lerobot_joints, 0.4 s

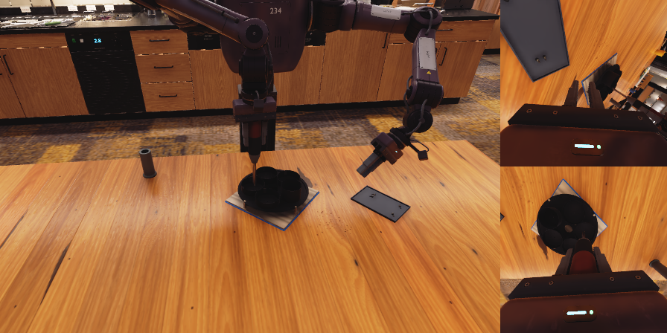R joints 115 20 -117 107 -66 17 -12, 439 -60 968, -1 0 -100, 11 -99 0, 37. L joints 77 74 -106 95 -36 31 -39, 464 268 856, 14 -69 -71, 37 -63 68, 19. Torso joints 741. Base. Camera 1251 -133 1420, -83 6 -55, 8 100 -1
{"right_j1.pos": 114.9, "right_j2.pos": 20.5, "right_j3.pos": -117.3, "right_j4.pos": 106.7, "right_j5.pos": -66.3, "right_j6.pos": 17.4, "right_j7.pos": -12.3, "right_grip.pos": 34, "left_j1.pos": 76.7, "left_j2.pos": 74.1, "left_j3.pos": -106.3, "left_j4.pos": 95.1, "left_j5.pos": -36.0, "left_j6.pos": 31.4, "left_j7.pos": -39.4, "left_grip.pos": 17, "t1.pos": 741.2, "forward.pos": 0.0, "left.pos": 0.0, "turn_left.pos": 0.0}

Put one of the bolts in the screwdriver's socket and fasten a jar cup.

{"right_j1.pos": 114.6, "right_j2.pos": 20.5, "right_j3.pos": -117.4, "right_j4.pos": 106.8, "right_j5.pos": -66.1, "right_j6.pos": 17.1, "right_j7.pos": -12.2, "right_grip.pos": 25, "left_j1.pos": 77.3, "left_j2.pos": 70.7, "left_j3.pos": -101.9, "left_j4.pos": 91.7, "left_j5.pos": -46.6, "left_j6.pos": 24.6, "left_j7.pos": -9.4, "left_grip.pos": 13, "t1.pos": 741.4, "forward.pos": 0.0, "left.pos": 0.1, "turn_left.pos": 0.0}
